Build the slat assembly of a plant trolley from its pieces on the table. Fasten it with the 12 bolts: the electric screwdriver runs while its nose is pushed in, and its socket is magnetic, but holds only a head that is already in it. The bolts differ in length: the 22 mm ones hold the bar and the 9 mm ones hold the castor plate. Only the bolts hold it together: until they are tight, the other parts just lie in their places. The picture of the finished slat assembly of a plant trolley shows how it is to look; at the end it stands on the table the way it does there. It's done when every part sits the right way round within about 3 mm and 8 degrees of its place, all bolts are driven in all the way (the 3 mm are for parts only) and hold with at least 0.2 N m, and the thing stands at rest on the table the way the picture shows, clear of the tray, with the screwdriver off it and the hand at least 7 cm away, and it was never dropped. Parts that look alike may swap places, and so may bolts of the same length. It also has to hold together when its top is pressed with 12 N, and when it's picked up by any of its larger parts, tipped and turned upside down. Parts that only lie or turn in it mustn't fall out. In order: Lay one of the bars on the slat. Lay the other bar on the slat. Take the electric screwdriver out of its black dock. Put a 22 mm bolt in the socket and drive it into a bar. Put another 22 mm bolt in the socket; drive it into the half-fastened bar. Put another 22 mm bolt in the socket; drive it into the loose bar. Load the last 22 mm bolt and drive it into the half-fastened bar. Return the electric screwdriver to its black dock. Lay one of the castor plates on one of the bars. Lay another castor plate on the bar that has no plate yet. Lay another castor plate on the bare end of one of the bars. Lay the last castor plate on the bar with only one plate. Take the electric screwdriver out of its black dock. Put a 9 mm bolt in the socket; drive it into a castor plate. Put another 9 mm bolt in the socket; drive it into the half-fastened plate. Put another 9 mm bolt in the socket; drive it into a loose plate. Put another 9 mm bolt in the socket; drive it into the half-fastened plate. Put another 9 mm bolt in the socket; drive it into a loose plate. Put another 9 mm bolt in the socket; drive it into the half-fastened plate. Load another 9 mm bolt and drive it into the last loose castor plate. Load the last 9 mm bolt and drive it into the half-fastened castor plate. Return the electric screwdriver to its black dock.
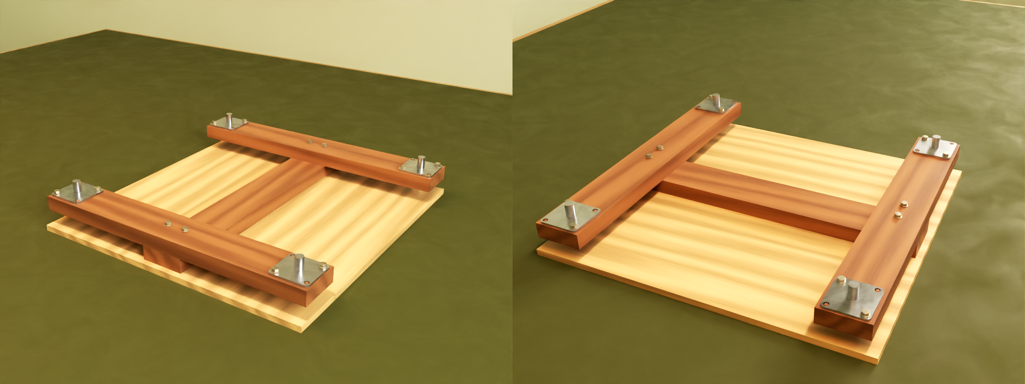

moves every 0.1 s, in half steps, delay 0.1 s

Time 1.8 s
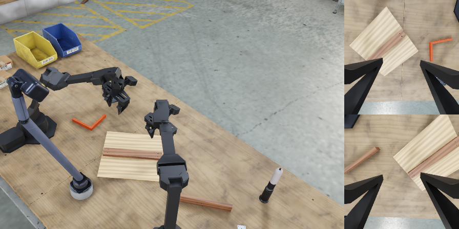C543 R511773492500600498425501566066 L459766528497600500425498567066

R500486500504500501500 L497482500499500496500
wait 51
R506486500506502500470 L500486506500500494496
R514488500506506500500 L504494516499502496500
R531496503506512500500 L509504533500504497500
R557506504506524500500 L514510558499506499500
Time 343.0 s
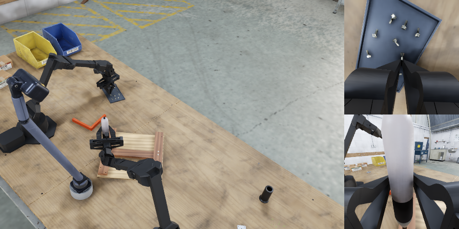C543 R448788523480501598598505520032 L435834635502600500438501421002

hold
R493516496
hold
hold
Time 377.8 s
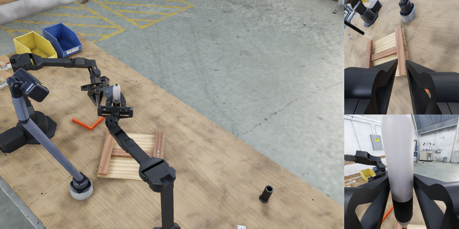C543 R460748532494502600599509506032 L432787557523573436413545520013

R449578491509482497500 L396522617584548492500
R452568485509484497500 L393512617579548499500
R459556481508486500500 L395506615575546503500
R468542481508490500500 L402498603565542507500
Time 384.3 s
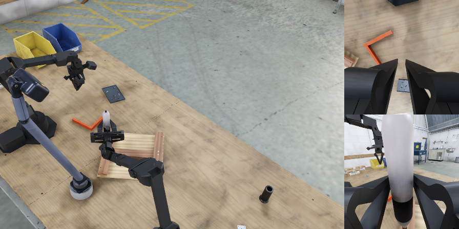C543 R449782527482501598598507518032 L400792590501600499441501581013

R494478497
hold
R496480499
hold
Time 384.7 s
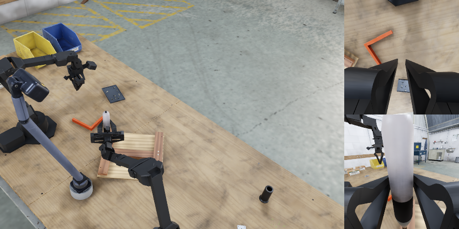C543 R449783527482501598598507518032 L400792590501600499441501581013

hold
hold
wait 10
L507492502503500497493
R499472499 L518494502501496496500
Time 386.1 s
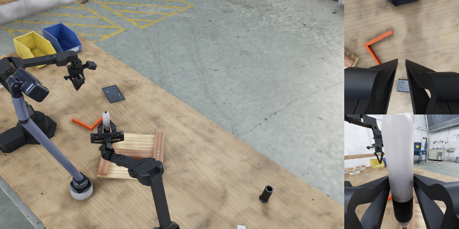C543 R449783527482501598598507518032 L400792590501600499442501581013

R500474500 L538496502501488496500
R503478503506500503500 L564498497501478496500
R504482504506502503500 L591500490501470496500
R506488506 L616506480501462496500
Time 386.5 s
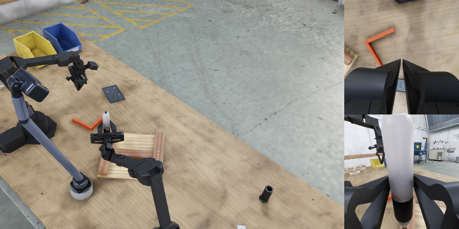C543 R449784527482501598598507518032 L405793589501600499434501575003

R506492506504502501500 L632512470501456496500
R506496503 L639518460500452494500
R504496501503500500500 L640522449500452494500
R506502500500500500500 L637526438500454494500
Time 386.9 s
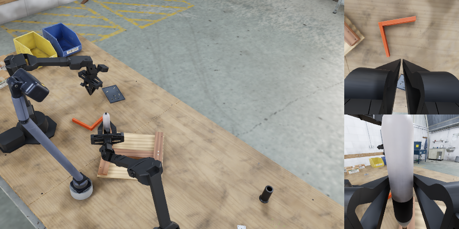C543 R449786528482501598598507518032 L424797584501600499417502555003

R504510501 L634532429499454496500
R506514500 L629538420499456496500
R506516503497500500500 L622544413499456496500
R504516501 L615544409500458494500
